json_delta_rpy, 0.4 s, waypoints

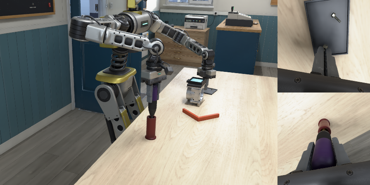R 306 -436 938, 0 -1 -100, -34 -94 1, 35. L 434 266 791, 0 -1 -100, 85 -53 1, 3. Base. Camera 615 -1488 1338, -31 89 -33, 94 34 3

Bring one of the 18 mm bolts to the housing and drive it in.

{"right": {"position": {"x": 1.1, "y": 7.6, "z": 89.3}, "rotation": {"roll": 0.2, "pitch": -0.1, "yaw": -0.1}, "grip": 0.23}, "left": {"position": {"x": -12.9, "y": -26.4, "z": 56.4}, "rotation": {"roll": -8.1, "pitch": -8.2, "yaw": -16.3}, "grip": 0.00}, "base": {"forward": -0.2, "left": 0.0, "turn_left": 0.0}}
